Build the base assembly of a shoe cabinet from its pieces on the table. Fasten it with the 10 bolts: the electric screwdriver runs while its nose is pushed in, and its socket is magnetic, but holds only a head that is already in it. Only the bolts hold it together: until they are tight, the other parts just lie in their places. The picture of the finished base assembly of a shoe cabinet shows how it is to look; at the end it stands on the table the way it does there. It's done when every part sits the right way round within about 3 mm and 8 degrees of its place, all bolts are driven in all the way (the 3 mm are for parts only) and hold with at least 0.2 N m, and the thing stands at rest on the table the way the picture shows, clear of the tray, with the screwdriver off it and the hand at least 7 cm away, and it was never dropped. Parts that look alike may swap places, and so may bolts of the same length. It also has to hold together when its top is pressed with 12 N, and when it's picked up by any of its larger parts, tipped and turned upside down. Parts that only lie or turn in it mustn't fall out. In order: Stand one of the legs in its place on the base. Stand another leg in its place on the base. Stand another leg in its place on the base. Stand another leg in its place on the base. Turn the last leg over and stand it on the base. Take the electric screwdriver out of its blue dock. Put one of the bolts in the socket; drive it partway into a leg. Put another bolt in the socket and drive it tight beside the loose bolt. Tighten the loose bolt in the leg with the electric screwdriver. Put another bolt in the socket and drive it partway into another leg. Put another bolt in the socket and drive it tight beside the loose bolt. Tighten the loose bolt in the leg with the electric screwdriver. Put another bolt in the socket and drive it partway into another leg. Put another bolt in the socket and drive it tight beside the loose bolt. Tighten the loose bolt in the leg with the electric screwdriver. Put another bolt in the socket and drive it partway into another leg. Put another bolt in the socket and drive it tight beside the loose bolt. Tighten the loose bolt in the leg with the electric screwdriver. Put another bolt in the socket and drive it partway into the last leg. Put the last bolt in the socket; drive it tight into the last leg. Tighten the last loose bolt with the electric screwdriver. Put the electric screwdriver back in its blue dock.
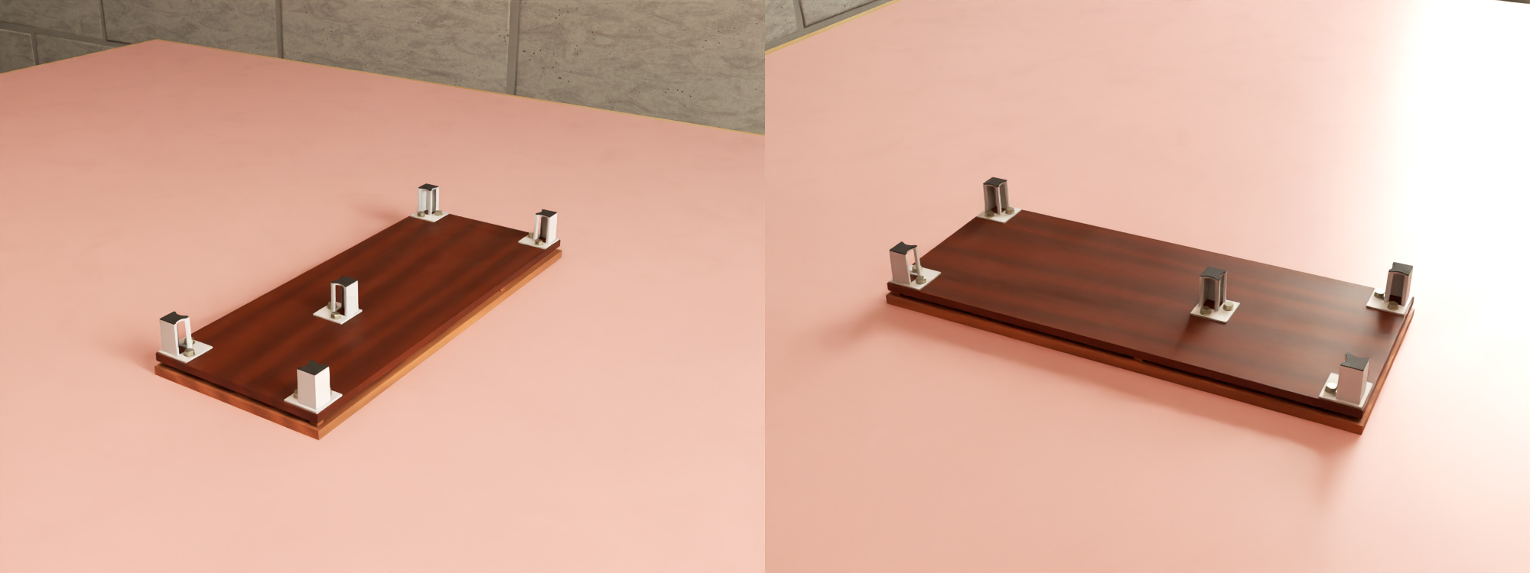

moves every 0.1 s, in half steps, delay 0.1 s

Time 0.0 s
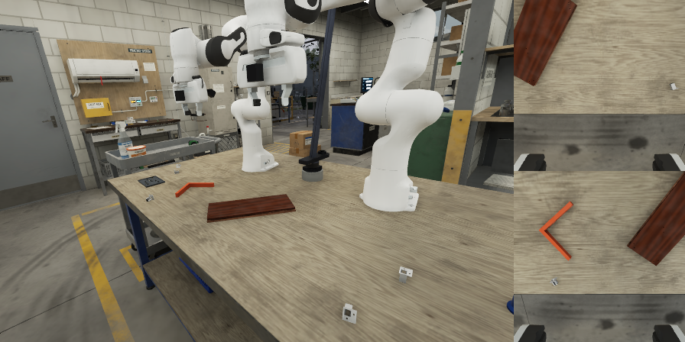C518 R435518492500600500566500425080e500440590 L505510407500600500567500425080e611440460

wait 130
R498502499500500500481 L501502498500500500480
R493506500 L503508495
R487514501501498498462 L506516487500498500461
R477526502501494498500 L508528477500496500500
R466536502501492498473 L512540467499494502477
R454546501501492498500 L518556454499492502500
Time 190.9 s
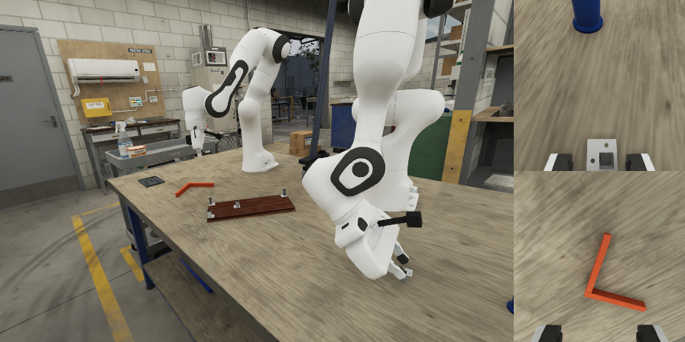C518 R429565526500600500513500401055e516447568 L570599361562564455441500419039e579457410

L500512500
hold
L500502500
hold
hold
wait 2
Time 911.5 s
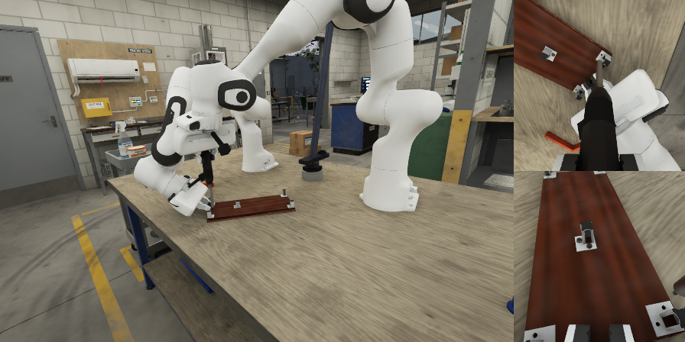C518 R449598455583556495494499400014e441482533 L454551441483597519426500433029e568450440

hold
hold
hold
hold
hold
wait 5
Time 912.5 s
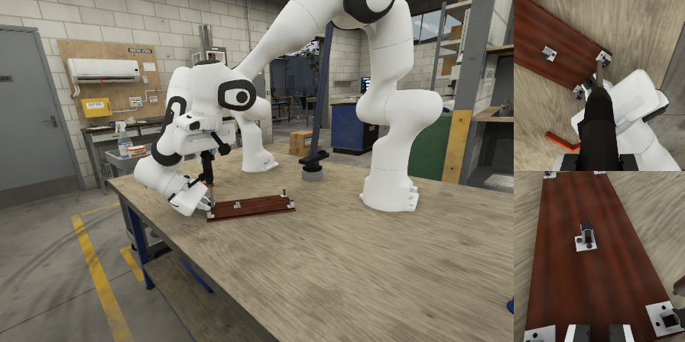C518 R449598455583556495494499400014e441482533 L454551441483597519426500433029e568450440

hold
hold
hold
hold
hold
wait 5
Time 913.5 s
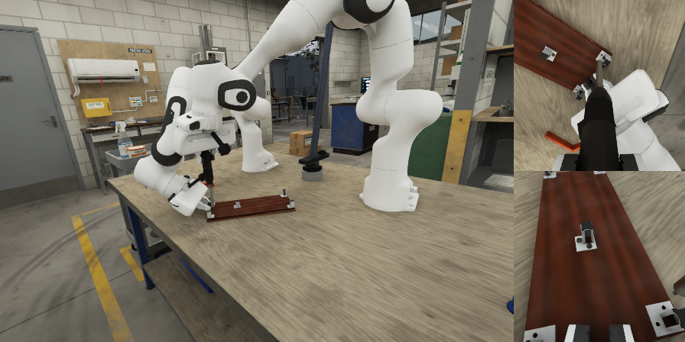C518 R449598455583556495494499400014e441482533 L454551441483597519426500433029e568450440

hold
hold
hold
hold
hold
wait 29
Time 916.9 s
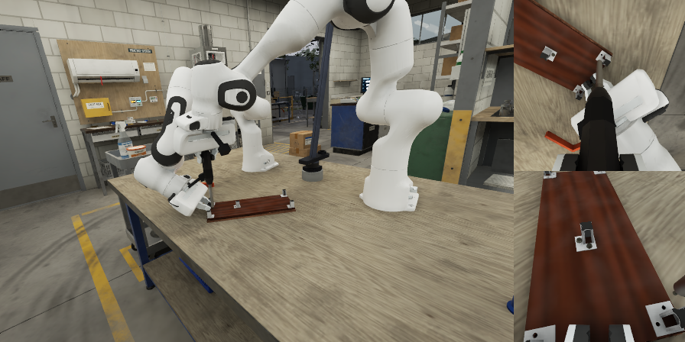C518 R449598455583556495494499400014e441482533 L454551441483597519426500433029e568450440

hold
hold
hold
hold
hold
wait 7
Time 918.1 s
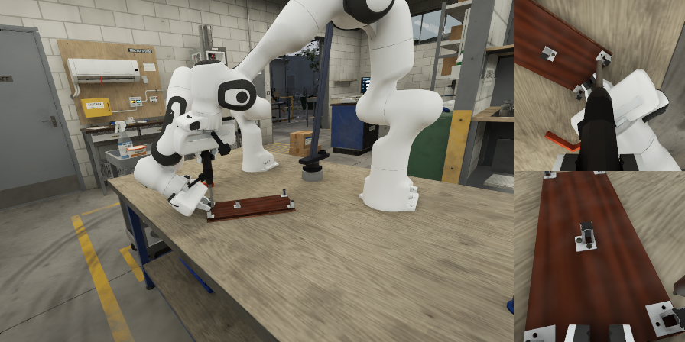C518 R449598455583556495494499400014e441482533 L454551441483597519426500433029e568450440

hold
hold
hold
hold
hold
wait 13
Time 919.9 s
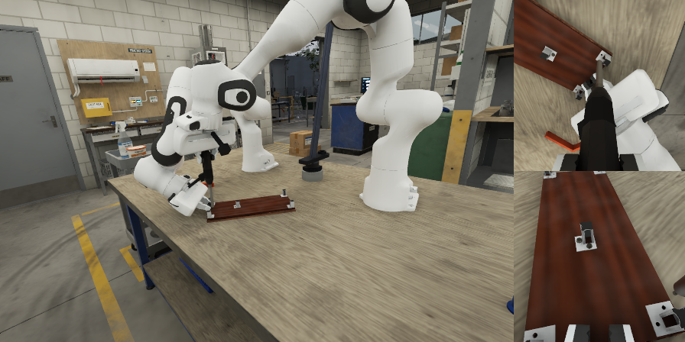C518 R449598455583556495494499400014e441482533 L454551441483597519426500433029e568450440

hold
hold
hold
hold
hold
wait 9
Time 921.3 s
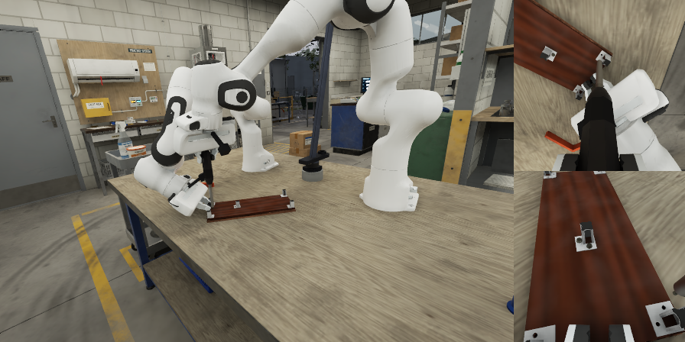C518 R449598455583556495494499400014e441482533 L454551441483597519426500433029e568450440

L500502500
L501514498499500502500
L502530497500500504500e491506503
L502532497500500504500
L501518498
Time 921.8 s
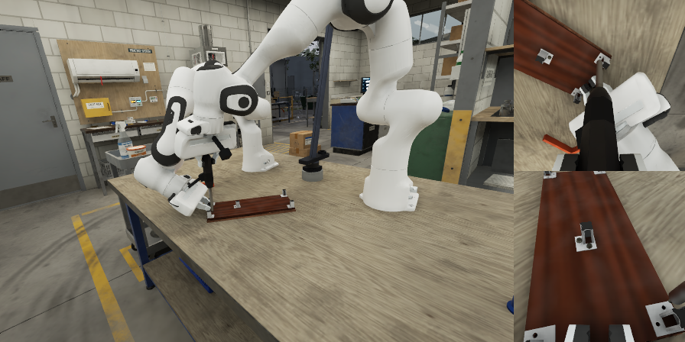C518 R449598455583556495494499400014e441482533 L454556441480596519425498433029e567451440

L501504498
hold
hold
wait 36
L497500501
L494500501503500499500
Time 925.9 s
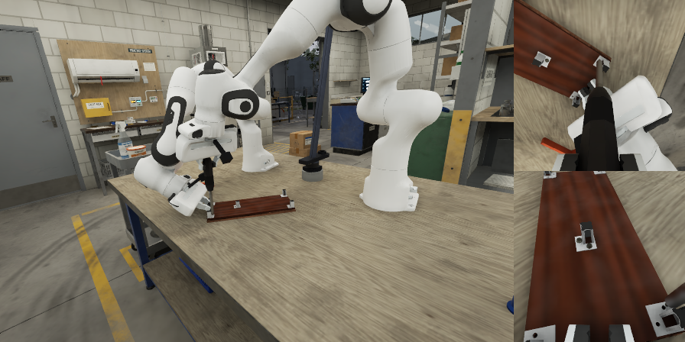C518 R449598455583556495494499400014e441482533 L454557441480596518426497433029e566451440

hold
hold
hold
hold
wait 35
L502502497502500501500
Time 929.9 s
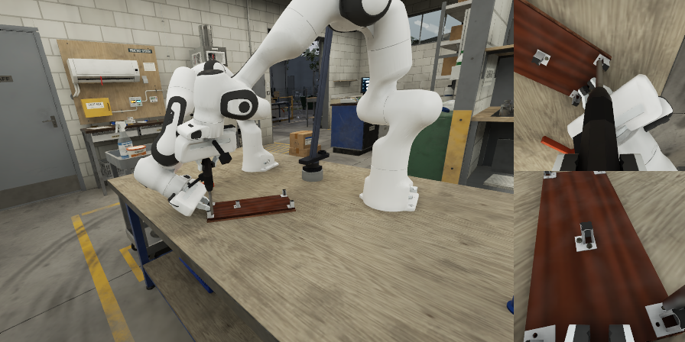C518 R449598455583556495494499400014e441482533 L454557441480596520426498433029e566452440

L503504495
L502506497502500501500
L500506500
L500506500
L500504500
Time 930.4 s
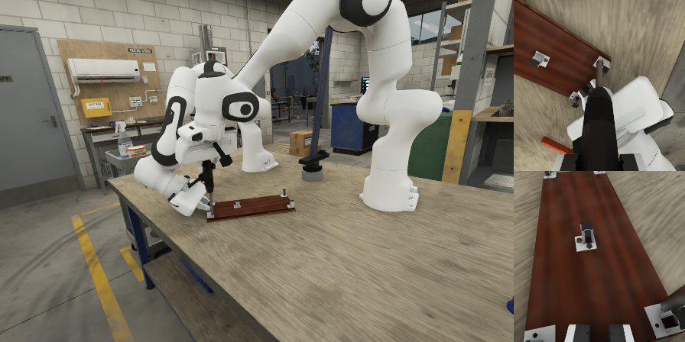C518 R449598455583556495494499400014e441482533 L454558440480596521426499433029e565452439

L500502500
L500502500
hold
L500504500
hold
L500502500
hold
hold
L500500500
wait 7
Le500502488
hold
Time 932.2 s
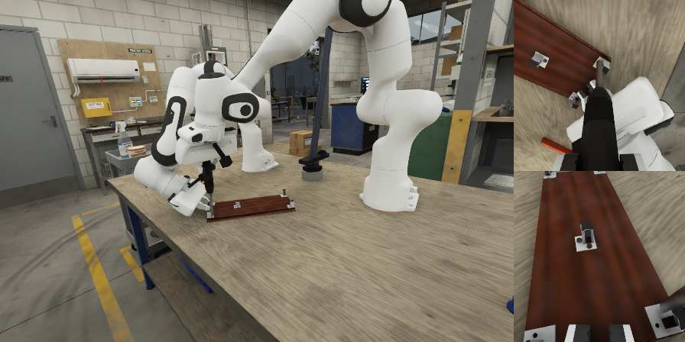C518 R449598455583556495494499400014e441482533 L454559440480596521425499433029e565452438

hold
hold
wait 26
L502502501
L502506501
L500508500
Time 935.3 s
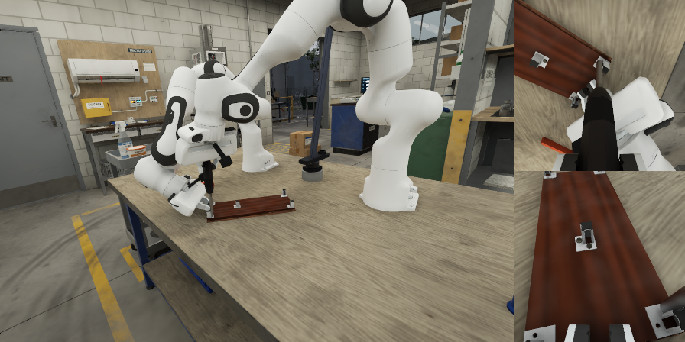C518 R449598455583556495494499400014e441482533 L454559440480596521426498433029e566452437

L500512500
hold
hold
hold
hold
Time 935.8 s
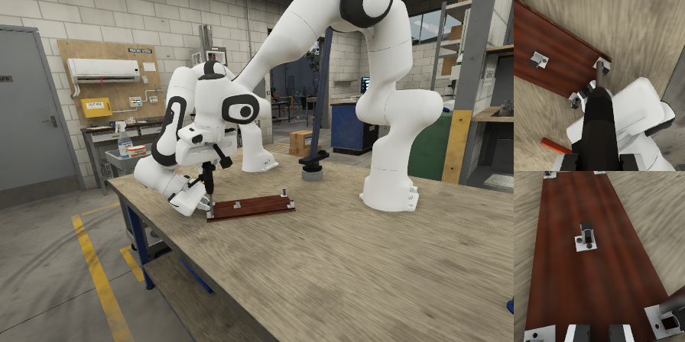C518 R449598455583556495494499400014e441482533 L454559440480596521425499433029e565452437

hold
hold
hold
hold
hold
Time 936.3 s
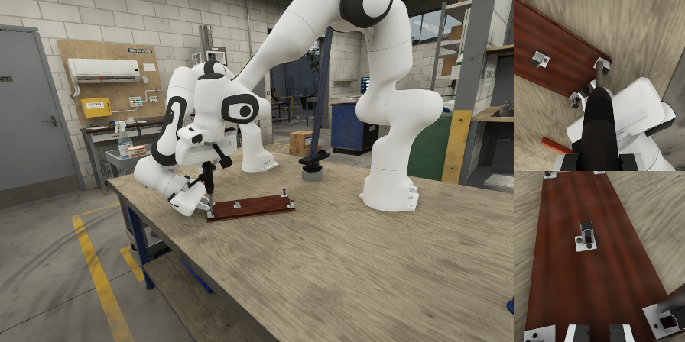C518 R449598455583556495494499400014e441482533 L454559440480596521426499433029e565452437

hold
L501506498
L501500498
L499500497
L500500500
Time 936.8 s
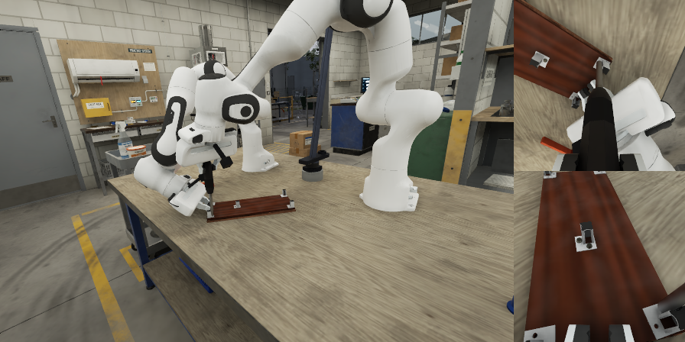C518 R449598455583556495494499400014e441482533 L454559440480596521426499433030e565452437

hold
hold
hold
hold
hold
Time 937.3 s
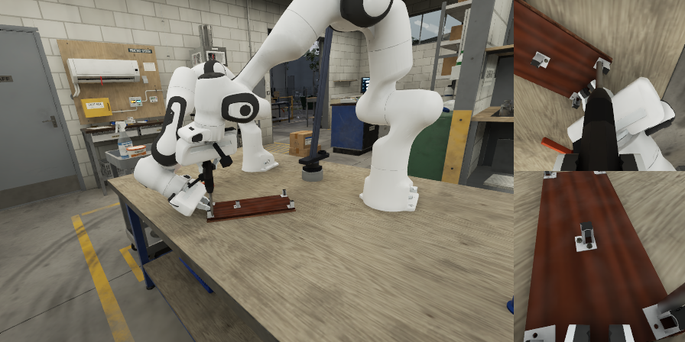C518 R449598455583556495494499400014e441482533 L454559441480596521425499433028e566452437

L500504500
hold
hold
hold
L500502500
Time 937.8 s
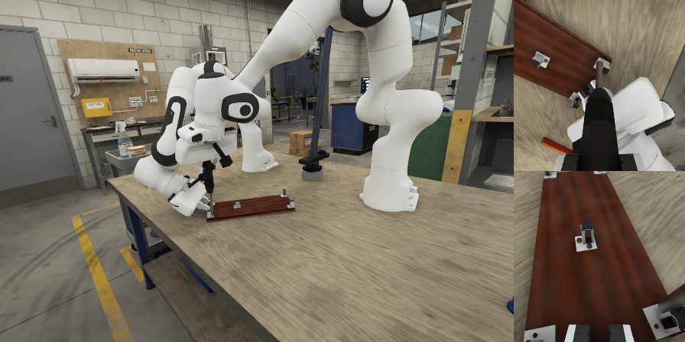C518 R449598455583556495494499400014e441482533 L454559440480596521425499433028e566452437

hold
hold
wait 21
L501498498
L502494494503500499500
L500494493
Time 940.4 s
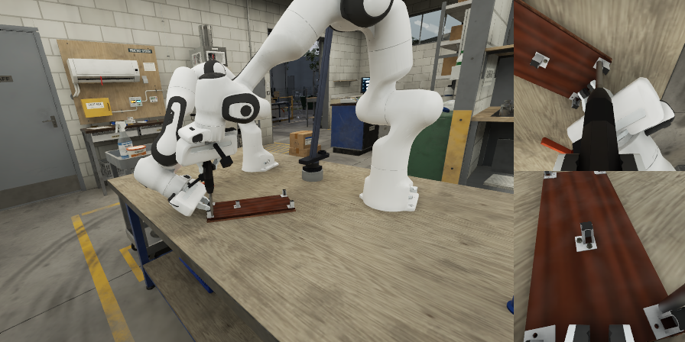C518 R449598455583556495494499400014e441482533 L454559440480596521425499433028e566452437

L499498494
hold
L500502500
L500502500
L500504500
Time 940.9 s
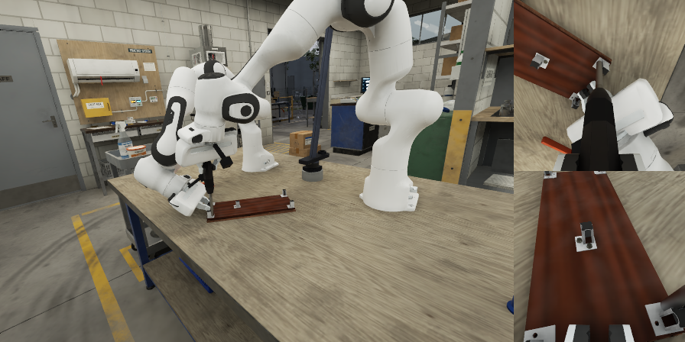C518 R449598455583556495494499400014e441482533 L454559439480596522425500433028e566452437

L500504500
hold
hold
hold
L500502500
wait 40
L502506501
L502510501
L500512500
L500510500
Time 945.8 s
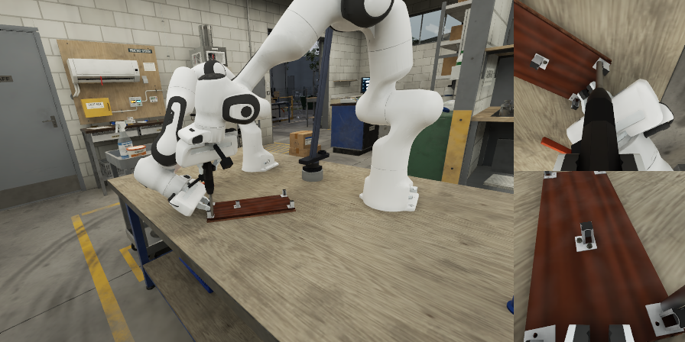C518 R449598455583556495494499400014e441482533 L454559439480595522426499433028e566452437

hold
hold
hold
hold
hold
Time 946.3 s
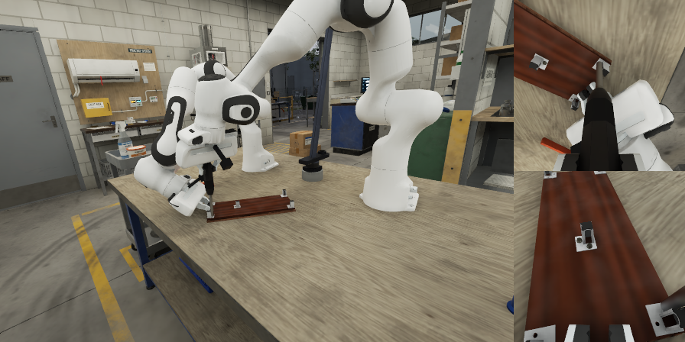C518 R449598455583556495494499400014e441482533 L454560439480595522426500433028e565453436

hold
hold
hold
hold
L502506501
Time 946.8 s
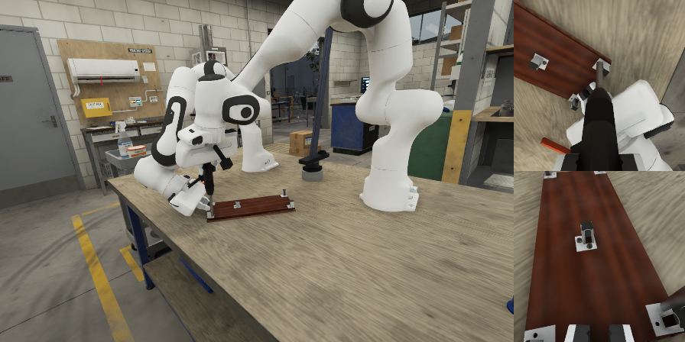C518 R449598455583556495494499400014e441482533 L454560439480595522426500433028e565453436

L502502501
L502500501
L502500501
hold
hold
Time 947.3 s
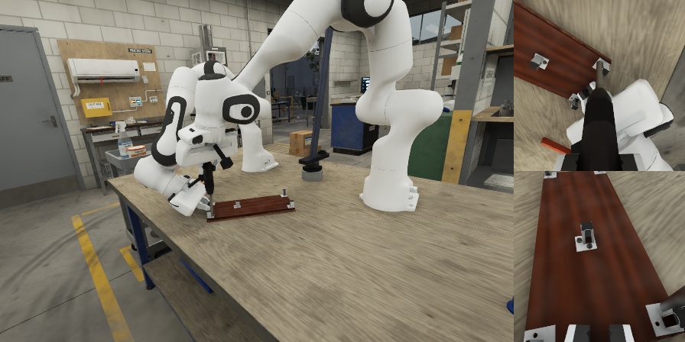C518 R449598455583556495494499400014e441482533 L454559439479595522426499433028e566452437

hold
hold
L500502500501500498500
hold
hold
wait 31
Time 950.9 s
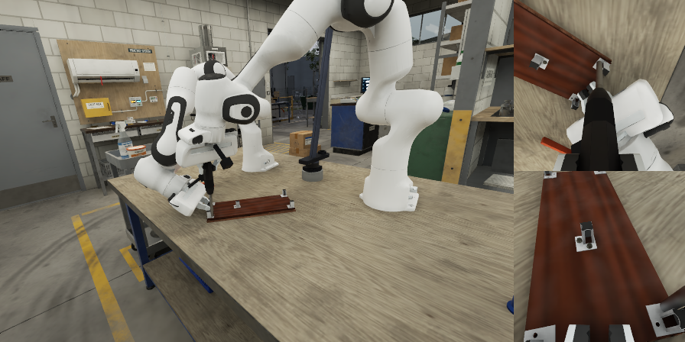C518 R449598455583556495494499400014e441482533 L454559439480595522426499433028e566452437

hold
hold
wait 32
L502500501
L502498501
L500494500
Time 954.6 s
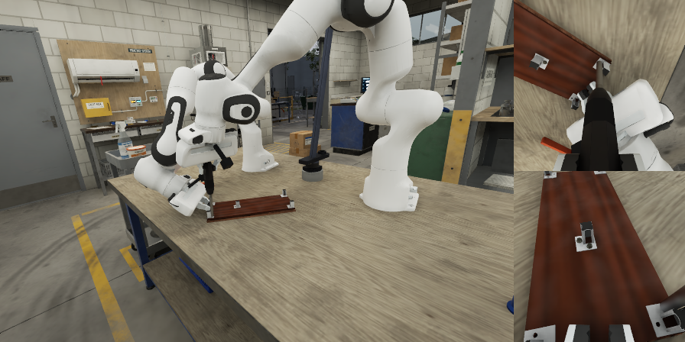C518 R449598455583556495494499400014e441482533 L455559439479595522426499433028e566452437

L500488500
L502476501
L502464501
R501504503 L500456500
R500496504 L500454500
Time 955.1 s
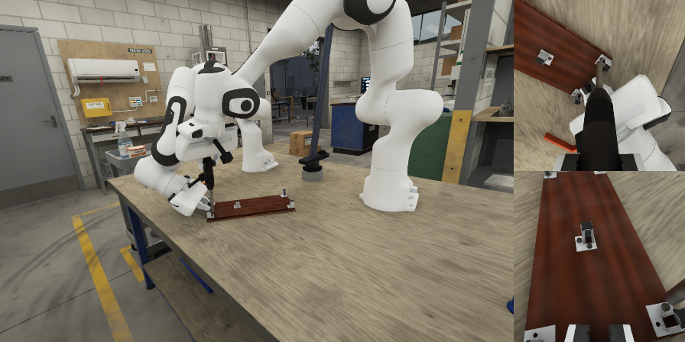C518 R449598455583556495494499400014e441482533 L455553440480595522426500433028e569450438

R495484508 L500456500
R481468514 L501466498
R465460525501502503503 L501478498
R452460541501504506500 L500490500
R444468554502506508497
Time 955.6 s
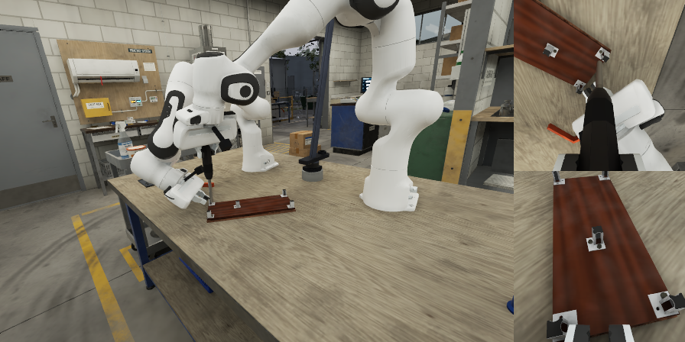C518 R444592459582557494493500400017e442478536 L455546439480595522426500433028e572448440

R432480565501510513500
R424492573502514516493
R423500579502516518500
R423504581506516520500
R422506580505516522500
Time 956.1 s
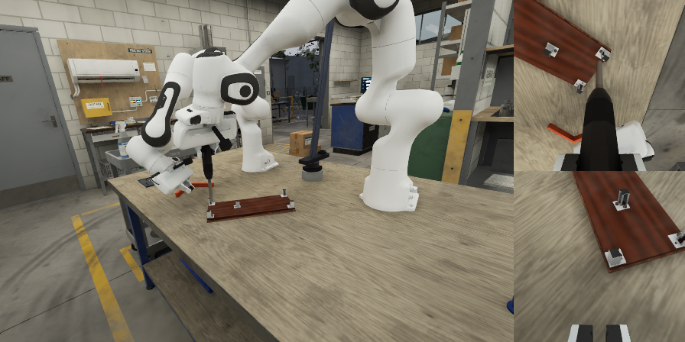C518 R424589480571569485480500402010e443465548 L455546440480595522426500433028e572448440

R422506580505518522500
R422508583507518522500
R424506584509516523500
R422506583509516523500
R420504584509518520500
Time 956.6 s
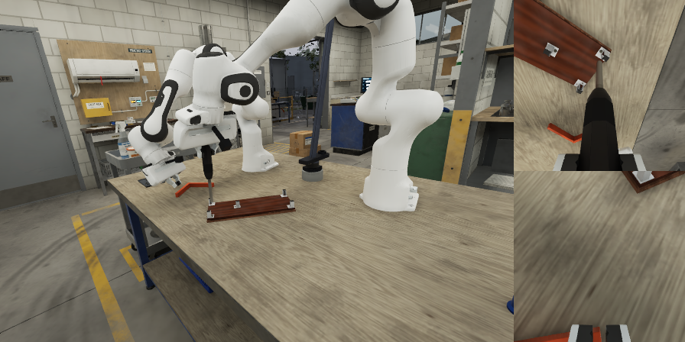C518 R405590499555581480466499406010e443461554 L455546440480595522426500433028e572448440

R419506581510518521500
R417504580510518521500
R419504577510516521500
R417506580511518519500
R417506580513518520500
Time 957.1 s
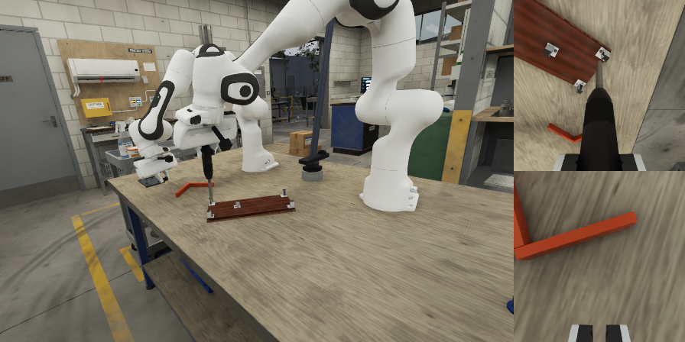C518 R381592522534592480450499413010e441459561 L455546440480595522426500433028e572448440

R418506583513518520500
R421506582514516519500
R421504582514516519500
R422502580514518519500
R422504580514518519500
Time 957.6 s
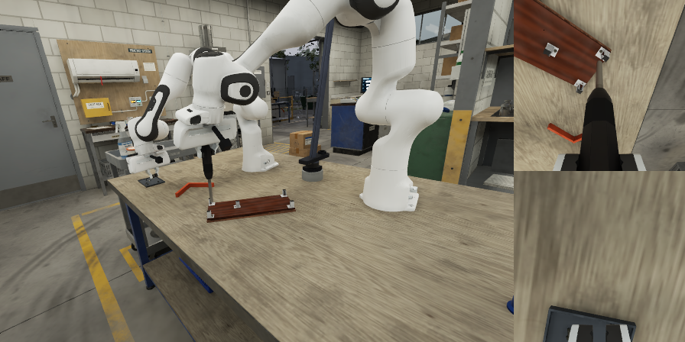C518 R360593544516598487437500423010e437462563 L455546440480595522426500433028e572448440

R424508580515518517500
R428514575516516515500
R435516563513514513500
R450522548510510511500
R467524533508508510500
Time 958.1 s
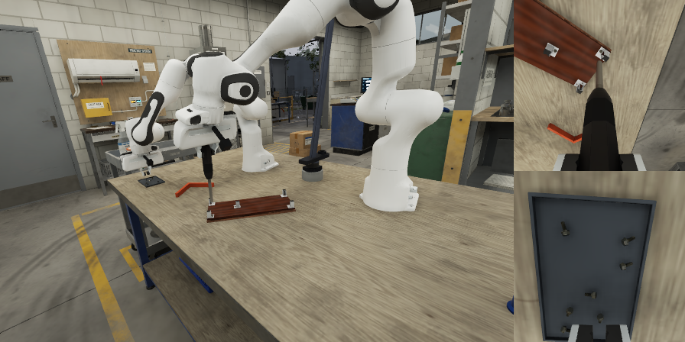C518 R343596562503600497427500432010e430469563 L455546440480595522426500433028e572448440

R481524519
R492520509503502502500
R496512502
R499506497
hold
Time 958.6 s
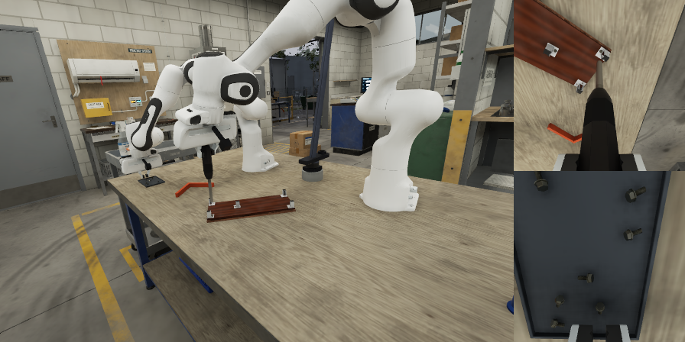C518 R340600565500600500425500434010e427472562 L455546440480595522426500433028e572448440

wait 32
R500504500
R499514502500502500500
R499520502498504499500
hold
R500504500
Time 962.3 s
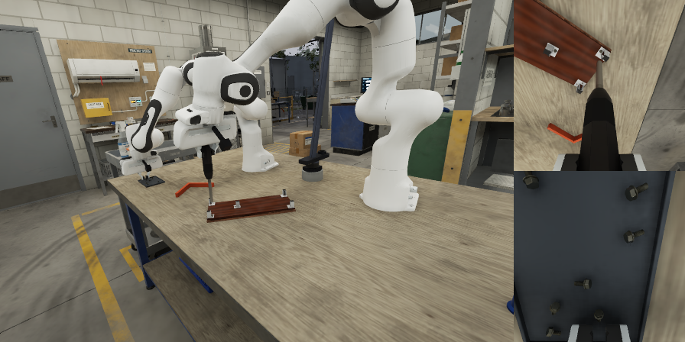C518 R340603565500600499424500435010e426474562 L455546440480595522426500433028e572448440

hold
hold
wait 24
R500502500
hold
hold
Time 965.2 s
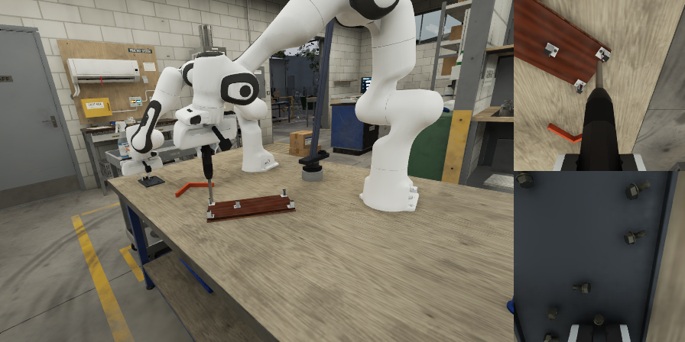C518 R340603565500600499424500435010e426474562 L455546440480595522426500433028e572448440

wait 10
R500500500500500500503
R500500500500500500503
R500500500500500500503
R500500500500500500494
hold
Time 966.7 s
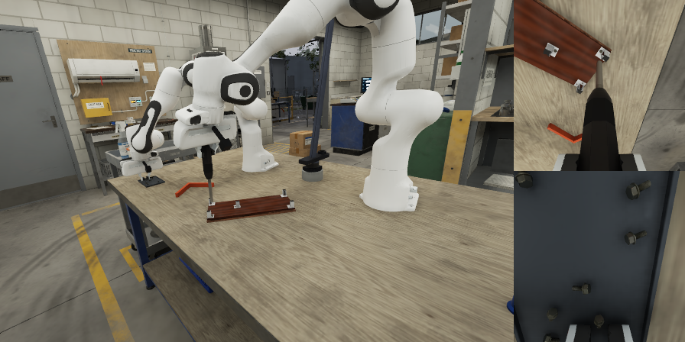C518 R340603565500600499424500435013e426474562 L455546440480595522426500433028e572448440

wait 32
R500502500
hold
hold
hold
hold
hold
hold
hold
hold
hold
hold
hold
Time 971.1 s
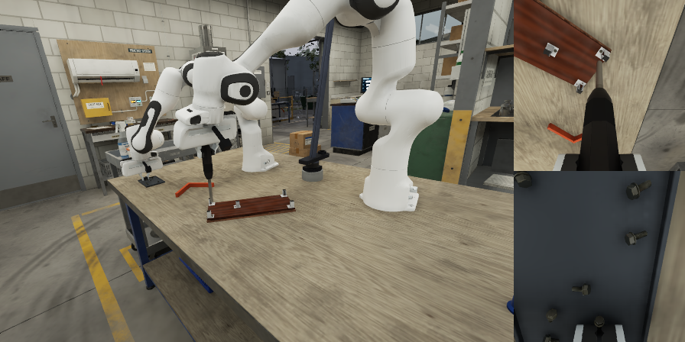C518 R340603565500600499424500435003e426474562 L455546440480595522426500433028e572448440

R500500500500500500495
hold
hold
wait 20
R500494500
R502486501
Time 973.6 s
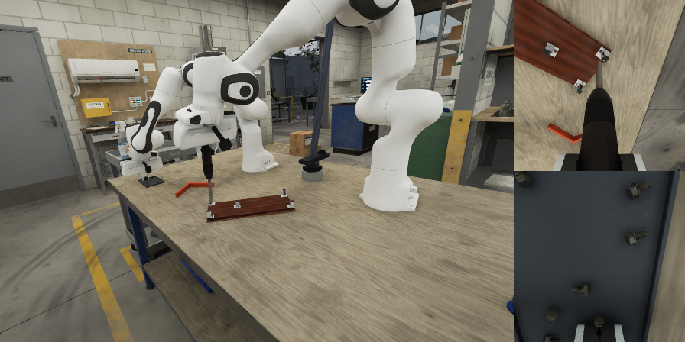C518 R340603565500600499424500435002e426474562 L455546440480595522426500433028e572448440

R507474497 L500498500499500502500
R516470486497500498500
R532466473493500493500
R548464462490498489500 L500500500
R568470451487498487500
